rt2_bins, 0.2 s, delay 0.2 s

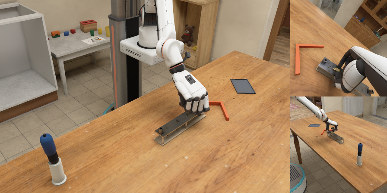R 633 -319 52, 1 1 -100, 100 0 1, 8, tips 25 45 154, 25 88 156, 9 62 105, -14 57 93, -30 56 85. Base. Camera 1133 -1091 717, -60 59 -55, 69 72 1

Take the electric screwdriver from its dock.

0 127 121 131 128 128 128 239 128 128 128 128 128 128 128 128 128 128 128 128 128 128 128 128 128 128
